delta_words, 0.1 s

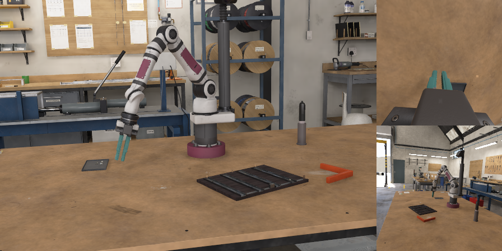R -273 384 1477, -27 96 -7, -93 -28 -23, 11. Camera 447, -1 18 98, 100 3 0

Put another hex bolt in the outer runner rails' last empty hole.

R left 11 down 1 away 10 cw 6 tipright 1
